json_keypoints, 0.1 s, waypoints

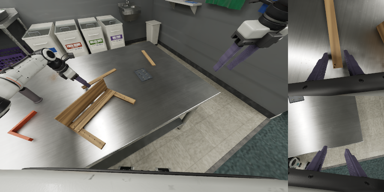R 514 -330 255, 21 4 -98, 17 -99 0, 56. L 636 431 19, 27 -22 -94, -63 -78 0, 50. Base. Head 2 51. Camera 146 2 496, 63 2 -78, 3 -100 0
{"right": {"points": [488.9, -334.4, 372.7, 507.5, -292.5, 255.4, 520.7, -367.5, 255.4]}, "left": {"points": [603.8, 456.9, 131.2, 613.7, 403.6, 18.6, 657.7, 457.9, 18.5]}, "base": [0.0, 0.0, 0.000], "head": [0.031, 0.887]}

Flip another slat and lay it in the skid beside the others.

{"right": {"points": [489.6, -333.1, 372.6, 508.2, -291.9, 255.1, 520.6, -367.0, 255.4]}, "left": {"points": [604.0, 456.3, 130.2, 614.4, 403.4, 17.4, 657.9, 458.1, 17.4]}, "head": [0.028, 0.887]}
